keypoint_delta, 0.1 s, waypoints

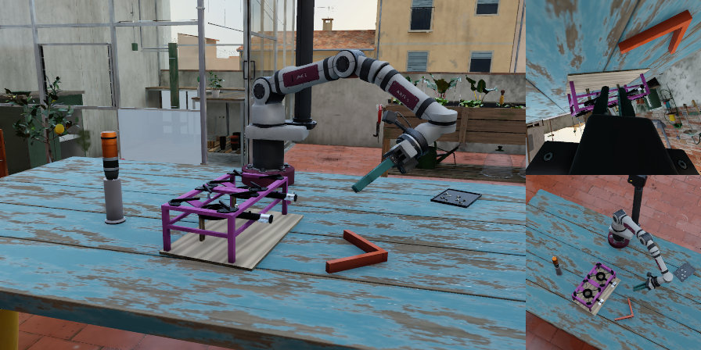R 215 259 950, -79 57 -23, 1 -35 -94, 14. Camera 364, 0 24 97, 100 -1 0

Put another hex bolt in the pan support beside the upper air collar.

R548494527527531504520530505
